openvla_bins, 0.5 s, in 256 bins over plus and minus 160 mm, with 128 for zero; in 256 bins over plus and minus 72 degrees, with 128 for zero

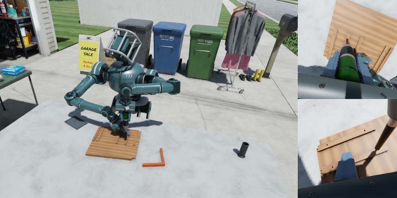R -144 236 1346, 65 73 21, -27 48 -84, 0. L -142 125 1205, -5 86 51, -100 -5 -2, 35. Base. Camera 930, 4 -86 -51

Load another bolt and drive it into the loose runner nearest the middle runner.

128 128 128 128 128 128 0 128 130 128 128 128 128 0 128 128 128
